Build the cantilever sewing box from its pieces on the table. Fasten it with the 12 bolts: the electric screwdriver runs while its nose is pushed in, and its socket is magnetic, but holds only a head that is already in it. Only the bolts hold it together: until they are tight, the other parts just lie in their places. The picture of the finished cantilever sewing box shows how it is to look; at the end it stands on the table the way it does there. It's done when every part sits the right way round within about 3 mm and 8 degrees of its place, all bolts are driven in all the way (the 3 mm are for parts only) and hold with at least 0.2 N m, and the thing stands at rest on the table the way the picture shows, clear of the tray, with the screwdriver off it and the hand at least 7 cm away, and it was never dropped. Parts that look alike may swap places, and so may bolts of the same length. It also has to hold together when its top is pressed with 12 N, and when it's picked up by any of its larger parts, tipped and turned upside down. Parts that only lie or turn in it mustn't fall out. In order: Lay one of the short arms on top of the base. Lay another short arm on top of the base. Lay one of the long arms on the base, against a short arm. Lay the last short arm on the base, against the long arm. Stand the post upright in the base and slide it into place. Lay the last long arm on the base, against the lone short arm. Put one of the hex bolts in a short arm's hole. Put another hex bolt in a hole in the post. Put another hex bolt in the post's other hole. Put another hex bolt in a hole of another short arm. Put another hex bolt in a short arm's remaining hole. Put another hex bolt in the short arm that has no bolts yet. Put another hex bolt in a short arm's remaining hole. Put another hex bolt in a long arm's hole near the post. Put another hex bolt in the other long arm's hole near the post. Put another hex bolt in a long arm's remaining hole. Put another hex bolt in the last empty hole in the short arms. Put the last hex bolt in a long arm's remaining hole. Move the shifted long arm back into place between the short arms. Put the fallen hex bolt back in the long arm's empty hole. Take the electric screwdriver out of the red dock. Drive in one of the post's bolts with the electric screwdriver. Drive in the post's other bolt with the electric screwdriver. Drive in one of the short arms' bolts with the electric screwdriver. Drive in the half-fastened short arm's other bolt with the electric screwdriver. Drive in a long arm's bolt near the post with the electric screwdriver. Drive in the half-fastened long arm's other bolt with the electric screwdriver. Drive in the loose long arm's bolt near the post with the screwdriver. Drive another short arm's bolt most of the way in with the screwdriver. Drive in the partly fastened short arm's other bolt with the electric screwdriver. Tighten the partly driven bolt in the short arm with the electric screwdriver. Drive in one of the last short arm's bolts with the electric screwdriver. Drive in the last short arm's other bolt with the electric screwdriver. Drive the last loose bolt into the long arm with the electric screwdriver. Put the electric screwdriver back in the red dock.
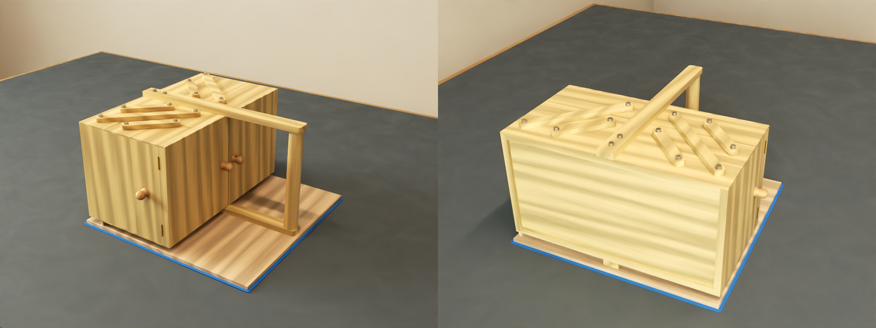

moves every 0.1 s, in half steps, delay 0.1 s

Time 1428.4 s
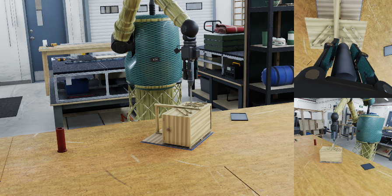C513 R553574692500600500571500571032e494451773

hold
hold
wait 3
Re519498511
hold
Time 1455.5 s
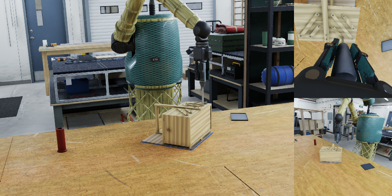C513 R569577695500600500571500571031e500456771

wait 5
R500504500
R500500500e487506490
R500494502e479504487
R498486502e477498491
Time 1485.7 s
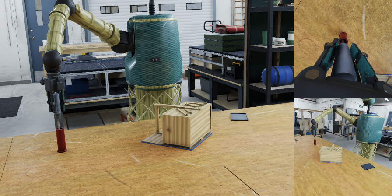C513 R390602662500600500571500571031e388482767

R500544502
R502532500
R502520500
R502508502
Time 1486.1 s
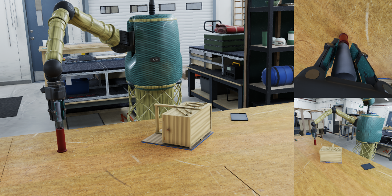C513 R390612662500600500571500571031e388488764

hold
hold
R502496500
hold
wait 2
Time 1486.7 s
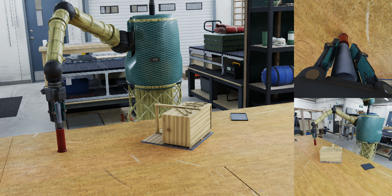C513 R390613662500600500571501571031e388488763

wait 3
R504496501
hold
R504496503
hold
hold
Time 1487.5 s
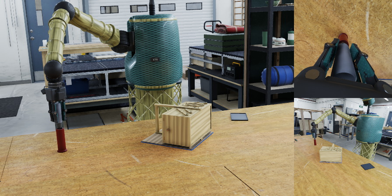C513 R390613662500600500571501571031e388488763

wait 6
R502498500
R502500500
R502504500
R502506500
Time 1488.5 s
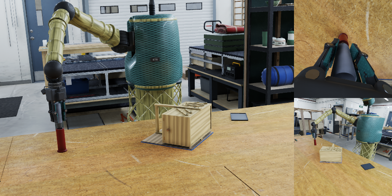C513 R390613662500600500571501571031e388488763

R502506500
R502506500
R502506502
R502506502
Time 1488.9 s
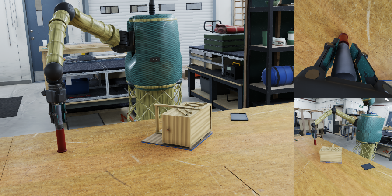C513 R391615662500600499571500571031e388490762

R502504502
R500502502
hold
hold
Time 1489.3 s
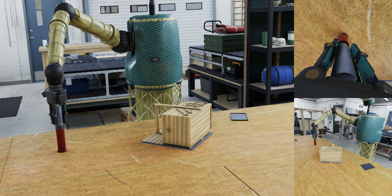C513 R391616662500600499571501571031e388490762

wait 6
R500502502500500500519
hold
hold
hold
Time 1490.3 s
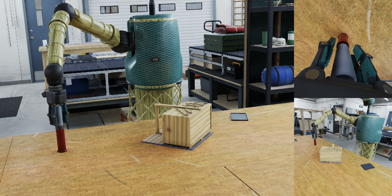C513 R391616662500600499571501571051e388490762

R502496500
R502486502
R502472502500500500506
R502450502
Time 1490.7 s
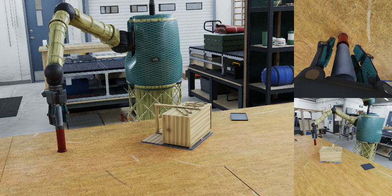C513 R391616662500600499571501571050e388490762

R501432504500500500512
R502412502
R500404502502500500506
R502408498e501462526
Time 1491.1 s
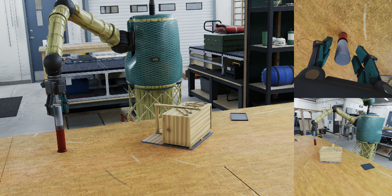C513 R391602663500600499571501571063e388482767

R503422496
R503444496500500500500
R502466498
R502486500
